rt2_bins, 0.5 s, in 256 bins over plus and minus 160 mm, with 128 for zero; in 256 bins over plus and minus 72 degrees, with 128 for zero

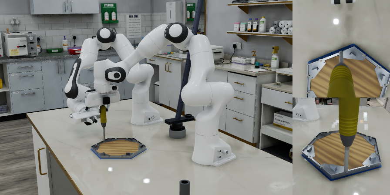R 434 -233 100, -20 94 -26, 98 21 0, 9. L 420 -109 196, 1 -4 -100, -99 -13 0, 34. Camera 1062 1658 707, -45 -86 -23, -89 46 -2

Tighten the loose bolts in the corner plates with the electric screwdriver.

0 128 128 128 128 128 128 224 128 127 142 128 128 128 169
